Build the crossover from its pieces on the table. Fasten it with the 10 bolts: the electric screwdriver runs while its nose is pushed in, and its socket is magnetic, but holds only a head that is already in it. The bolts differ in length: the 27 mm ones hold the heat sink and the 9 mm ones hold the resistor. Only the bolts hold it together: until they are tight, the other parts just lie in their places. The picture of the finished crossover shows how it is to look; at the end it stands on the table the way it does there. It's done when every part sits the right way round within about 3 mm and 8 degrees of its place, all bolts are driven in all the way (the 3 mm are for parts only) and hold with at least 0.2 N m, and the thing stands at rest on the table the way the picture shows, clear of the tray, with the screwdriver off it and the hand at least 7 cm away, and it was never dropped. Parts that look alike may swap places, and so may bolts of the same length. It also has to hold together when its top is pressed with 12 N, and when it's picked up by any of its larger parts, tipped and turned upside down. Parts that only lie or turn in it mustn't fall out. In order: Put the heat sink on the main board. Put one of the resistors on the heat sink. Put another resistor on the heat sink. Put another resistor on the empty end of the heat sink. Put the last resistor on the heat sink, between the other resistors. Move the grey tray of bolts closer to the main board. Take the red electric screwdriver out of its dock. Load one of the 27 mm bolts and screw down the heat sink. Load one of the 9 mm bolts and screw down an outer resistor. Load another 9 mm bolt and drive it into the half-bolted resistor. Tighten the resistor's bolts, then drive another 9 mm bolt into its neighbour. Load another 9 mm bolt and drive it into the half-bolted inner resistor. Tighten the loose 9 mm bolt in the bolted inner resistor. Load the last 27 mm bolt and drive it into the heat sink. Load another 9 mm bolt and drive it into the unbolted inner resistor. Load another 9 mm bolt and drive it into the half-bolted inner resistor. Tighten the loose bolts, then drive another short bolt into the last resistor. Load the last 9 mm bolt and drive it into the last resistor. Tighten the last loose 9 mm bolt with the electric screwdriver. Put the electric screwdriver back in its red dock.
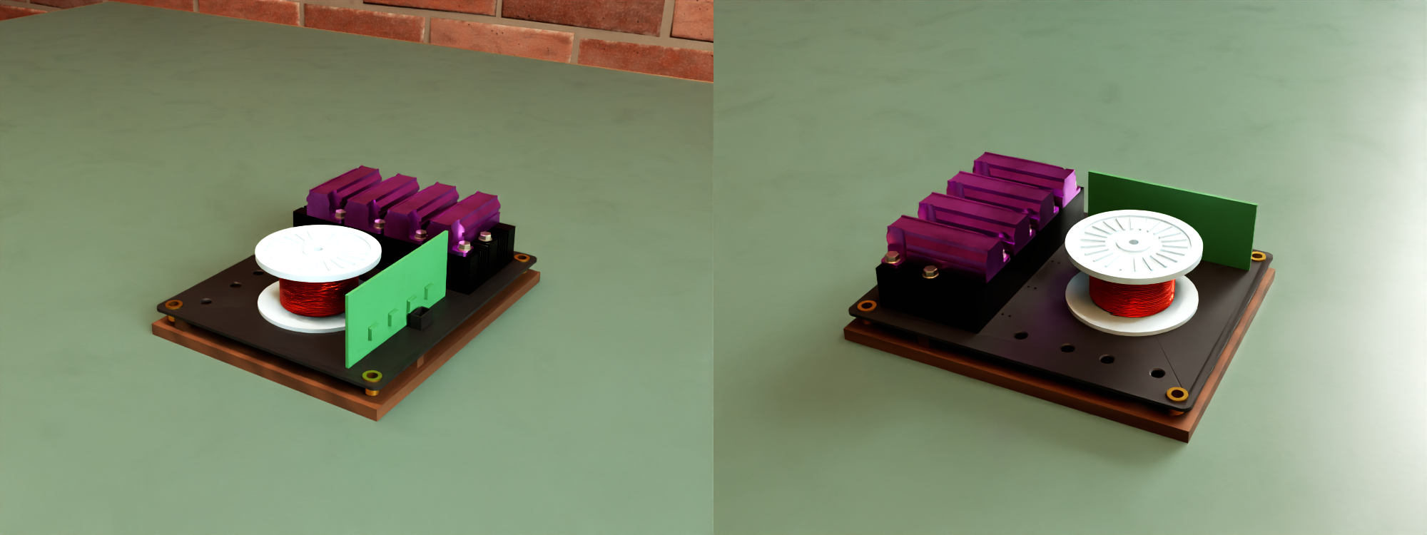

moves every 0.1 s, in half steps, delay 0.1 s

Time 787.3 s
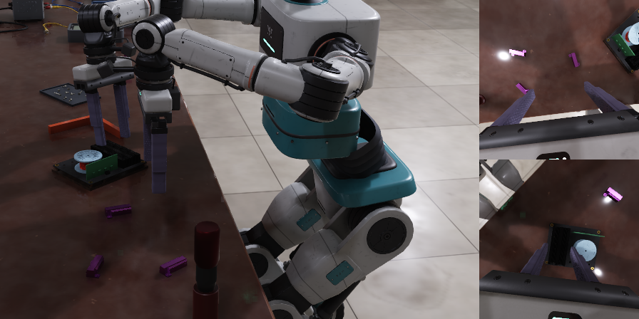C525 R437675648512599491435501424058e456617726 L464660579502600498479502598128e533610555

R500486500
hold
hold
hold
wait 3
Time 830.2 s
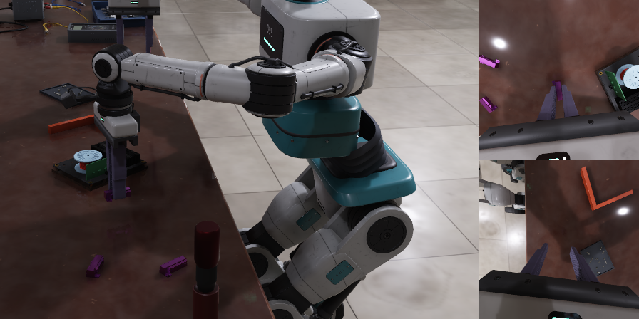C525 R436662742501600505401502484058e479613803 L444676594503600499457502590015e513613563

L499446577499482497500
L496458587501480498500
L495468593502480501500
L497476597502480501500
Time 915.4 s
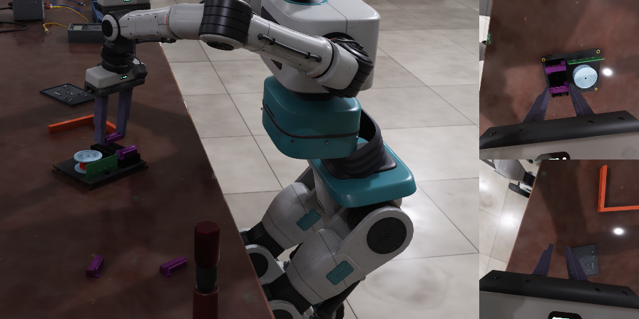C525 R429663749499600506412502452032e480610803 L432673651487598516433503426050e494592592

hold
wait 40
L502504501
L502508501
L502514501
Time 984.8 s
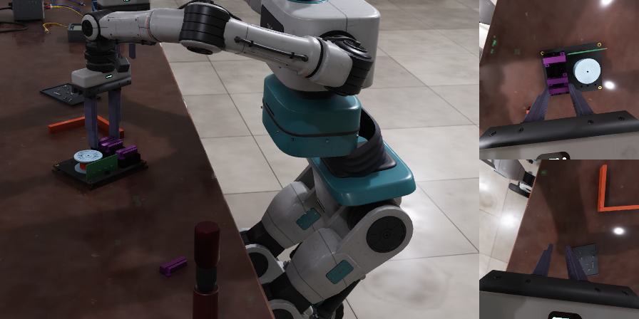C525 R429663750499600506412502452032e480609803 L427678655499600503434502425050e484599607

hold
hold
hold
L498496499
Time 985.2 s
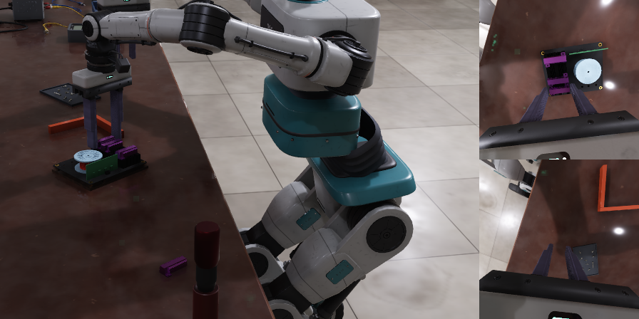C525 R429663750499600506412502452032e480609803 L428678655500600503434502425058e484599607

L498490499
L498482499
L498470499
L497462501
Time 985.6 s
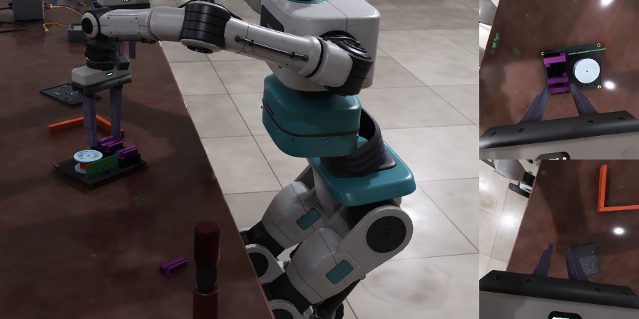C525 R429663750499600506412502452032e480609803 L428676655499600503434502425058e485598607

L500458500
L502462501
L502474501
L500486500
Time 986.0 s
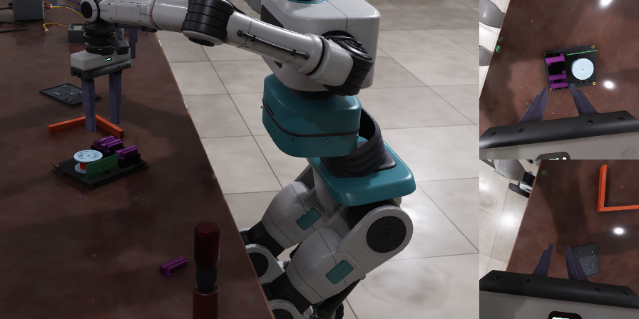C525 R429663750499600506412502452032e480609803 L427667655499600503434502425058e486594607

L500494500
hold
hold
hold
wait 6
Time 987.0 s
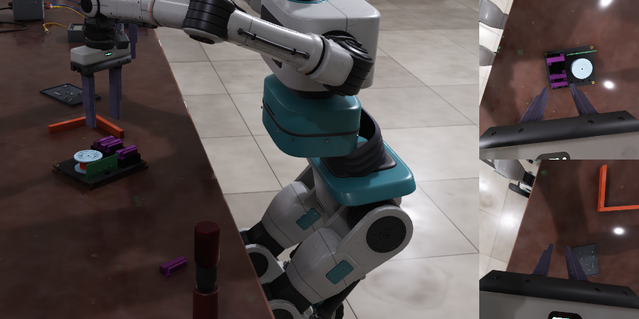C525 R429663750499600506412502452032e480609803 L428666656499600503434502425058e486594608

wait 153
L501500498500500500514
L503500490
L507498479e509490487
L515500460
L525500443
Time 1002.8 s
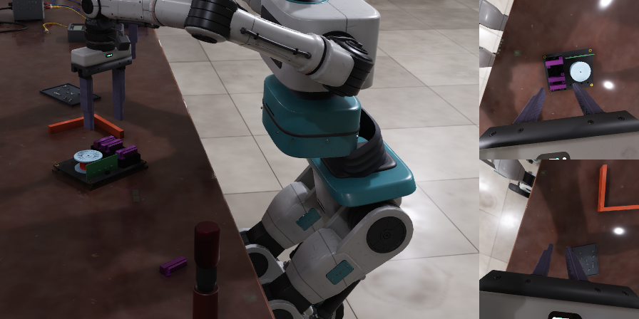C525 R429663750499600506412502452032e480609803 L429666652499600503434502425072e487593606

L532500422
L539500409
L540498403498502499500
L539498400
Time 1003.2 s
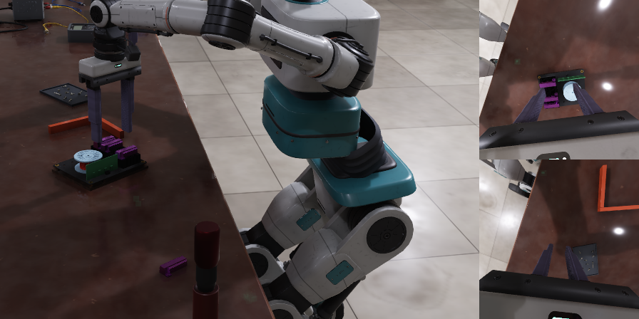C525 R429662750499600506412502452032e480609803 L437665632499600503433501426072e498592586

L542498400501502498500e559500430
L546496400501502498500
L543494401
L539494400498502499500
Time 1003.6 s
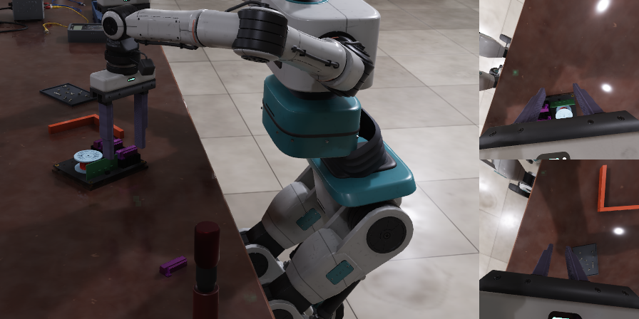C525 R429662750499600506412502452032e480609803 L446665612499600504432502427072e509592574

L540494399
L544496396499502497500
L544498396e565518461
L543498398498502499500
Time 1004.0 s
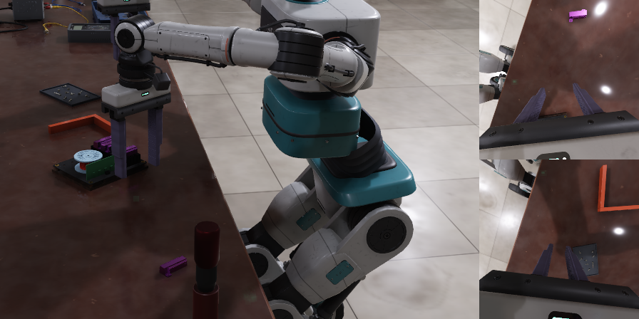C525 R429663750499600506412502452032e480609803 L455664589500600504431502428072e524597562

L541496401
L539498400498502499500
L539502400
L539508400498502499500
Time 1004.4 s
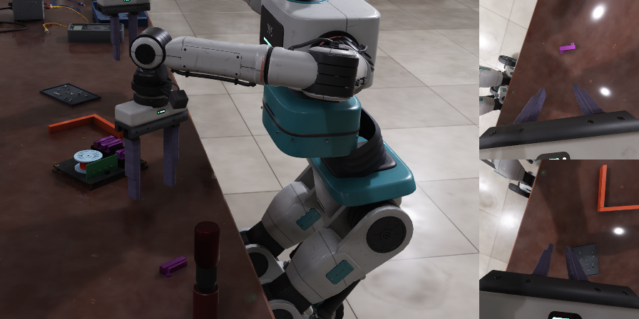C525 R429663750499600506412502452032e480609803 L464663567499600504430502429072e537602555

L539514400e541522488
L540520403500502500500
L532532426500504500500
L522546453
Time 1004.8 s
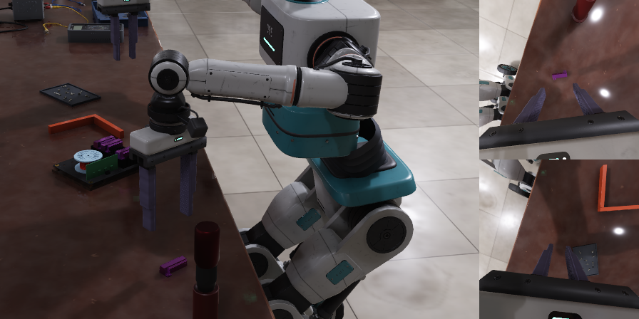C525 R429663750499600506412502452032e480609803 L473667545499600504429502430072e547608552

L510542478
L503528495
L499514502
hold
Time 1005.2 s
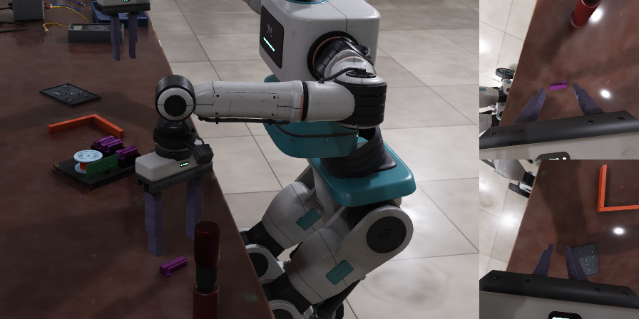C525 R429663750499600506412502452032e480609803 L475675541500600504428502431072e550612551

hold
hold
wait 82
L500502500
L499506502
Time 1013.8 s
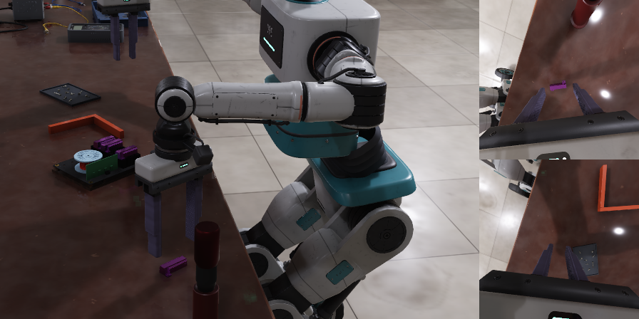C525 R429663750499600506412502452032e480609803 L475675541500600503428502431072e550612551

L500514504
L500520504
L500526504
L500532504
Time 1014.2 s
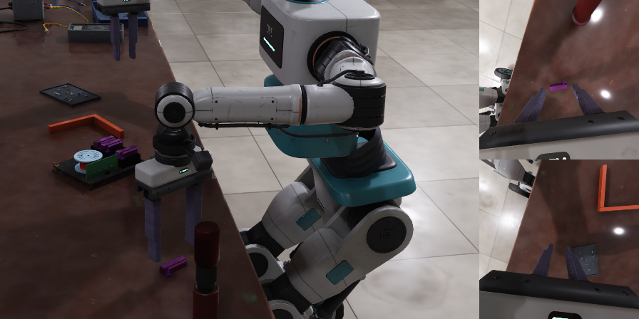C525 R429663750499600506412502452032e480609803 L475679542500600503428502431072e550613551

L500534504
L499528502
L499520502e498514499
L499512502
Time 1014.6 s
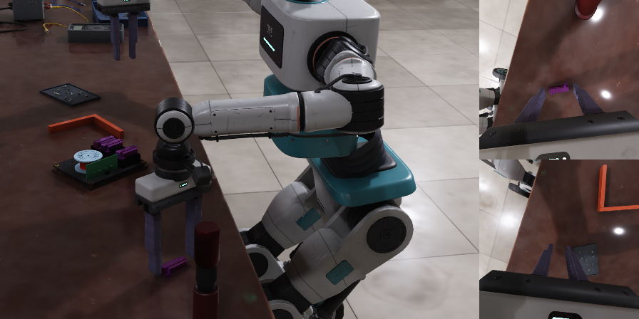C525 R429663750499600506412502452032e480609803 L474685543500600503428502431072e549614551

L500506500
hold
hold
L500502500500500500466
hold
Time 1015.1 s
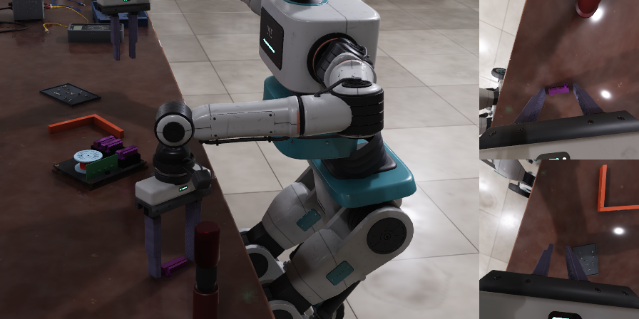C525 R429662750499600506412502452032e480610803 L474686543500600503428502431072e549616551

hold
hold
hold
hold
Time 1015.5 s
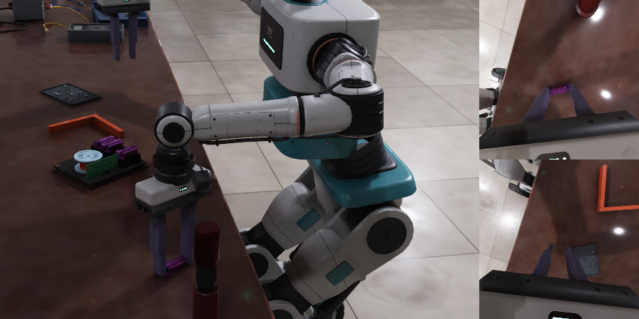C525 R429663750499600506412502452032e480610803 L474687543500600503428502431050e549616551

hold
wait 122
L500494500
L502484501
L500468504
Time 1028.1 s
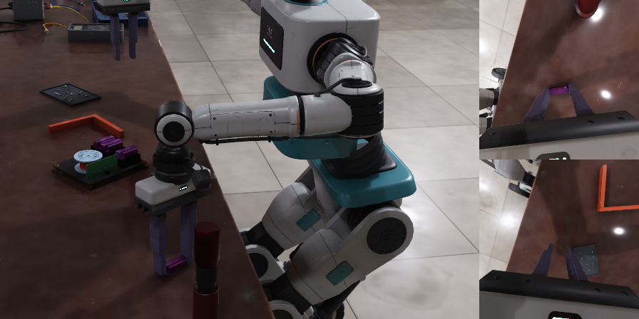C525 R429663750499600506412502452032e480610803 L475685543500600503428502431050e550616551

L496450511
L488444534
L478448565501498498500
L469456586
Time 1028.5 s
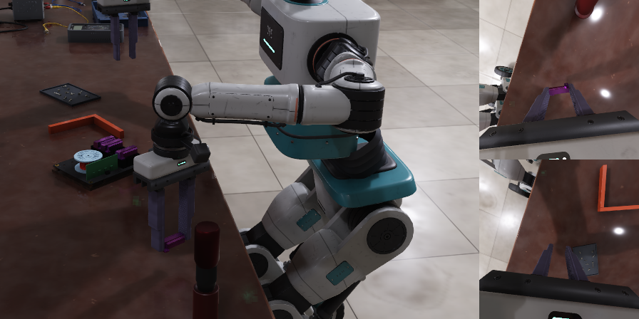C525 R429663750499600506412502452032e480610803 L472674551500600503429502430050e547612551

L467464594500498500500
L467472598500498500500
L466476600
L466480600502498501500
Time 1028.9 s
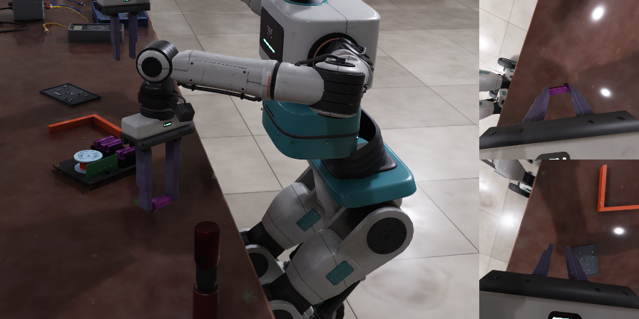C525 R429663750499600506412502452032e480610803 L465668570500600503429502429050e540608553

L468482599502498501500e446468523
L467484598502498501500
L462488598
L461490600500498500500
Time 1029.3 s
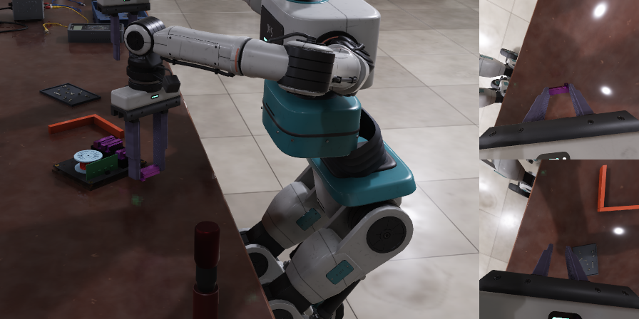C525 R429663750499600506412502452032e480609803 L458664592500600503431502428050e528601559

L463488601500498500500e435472547
L466490602502498501500
L465494602
L463500601502498501500
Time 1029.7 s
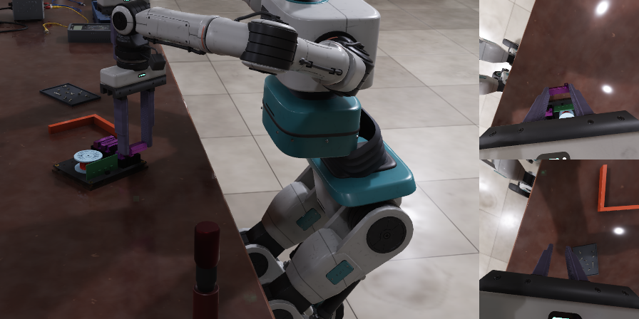C525 R429663750499600506412502452032e480609803 L448661617500600503432502427050e509595572

L464504599e441486566
L464508599
L463514596501498503500
L469528581
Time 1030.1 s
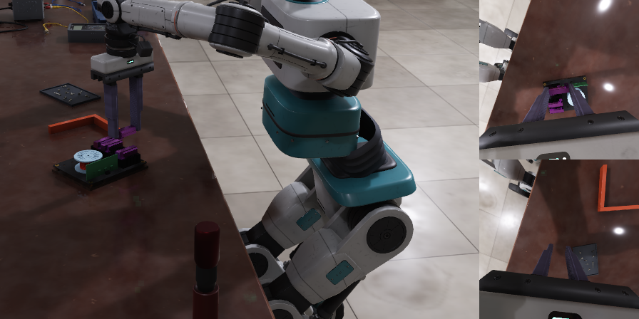C525 R429663750499600506412502452032e480609803 L441663637500600503433502426050e499593584

L479544555500498500500
L490546526
L496536507
L498520499
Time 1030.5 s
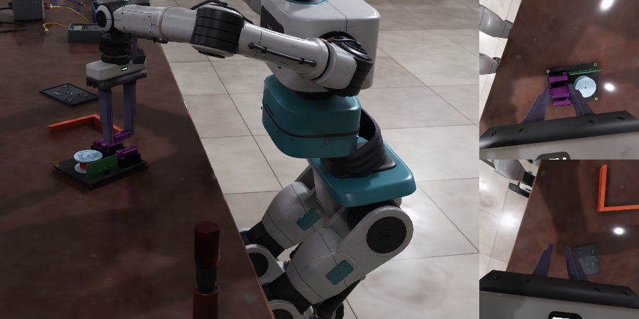C525 R429663750499600506412502452032e480609803 L437672647500600503434502425050e491597594

L500508500
hold
hold
hold
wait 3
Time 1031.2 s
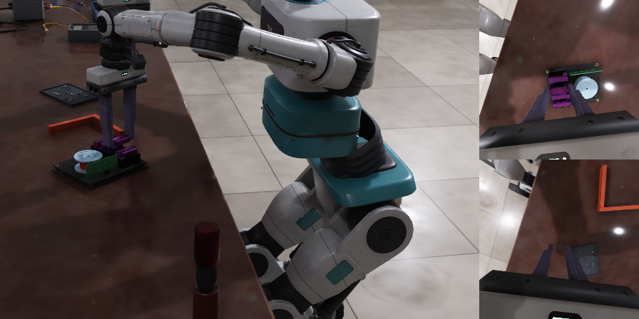C525 R429663750499600506412502452032e480609803 L437673647500600503434502425050e490598594

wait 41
L500504500
L500510500
L500516500
L498518499
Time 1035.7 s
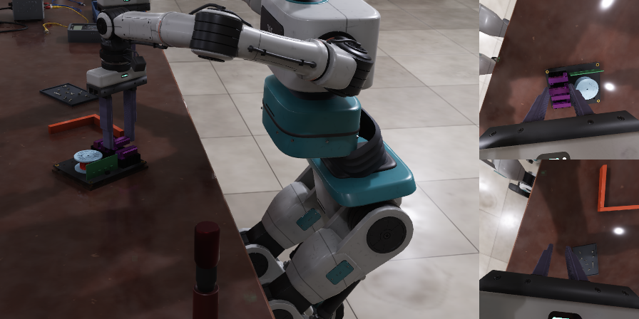C525 R429663750499600506412502452032e480609803 L437675647500600503434502425050e490599594

L498514499
L498508499
hold
hold
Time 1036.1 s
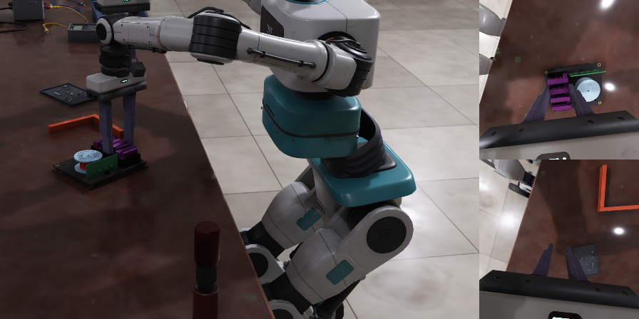C525 R429663750499600506412502452032e480609803 L437677647500600503434502425050e490600594

L501502498
L503502499
hold
L499500502
hold
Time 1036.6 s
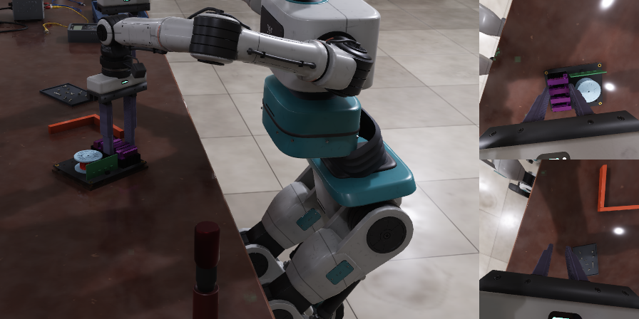C525 R429663750499600506412502452032e480609803 L437678647500600503434502425050e490600594

L498500499
L500500500
L502500501
L502502501
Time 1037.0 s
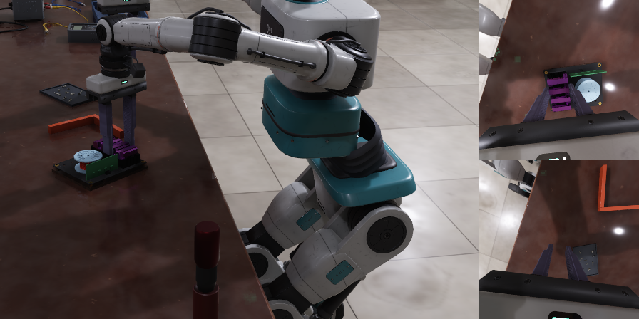C525 R429663750499600506412502452032e480609803 L437678647500600503434502425050e490600594

L500502500
hold
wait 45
L500500500500500500514
L500500500500500500508
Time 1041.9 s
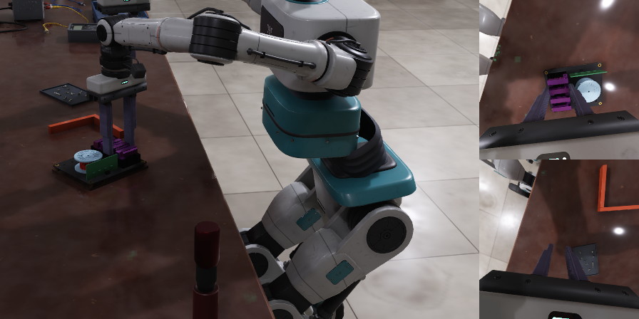C525 R429663750499600506412502452032e480609803 L437678647500600503434502425050e490600594

hold
hold
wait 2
L500498500
L500492500
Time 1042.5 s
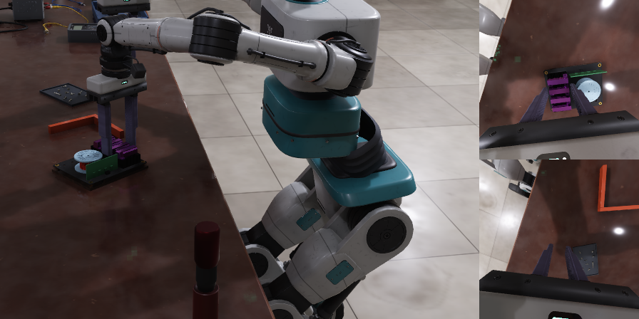C525 R429663750499600506412502452032e480609803 L437678647500600503433502425058e490600594

L500482500
L500468500
L498460499e508476502
L498456499
